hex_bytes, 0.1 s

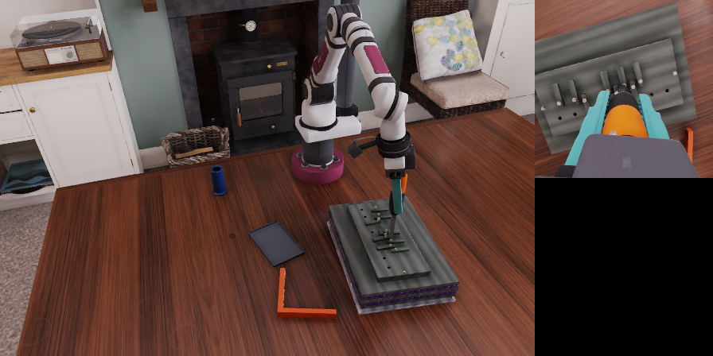R 262 634 755, 17 98 -4, -22 0 -97, 30. Camera 1604, -3 59 81, 100 5 0

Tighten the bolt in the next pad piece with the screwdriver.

7DA7D77FF800800800FFF
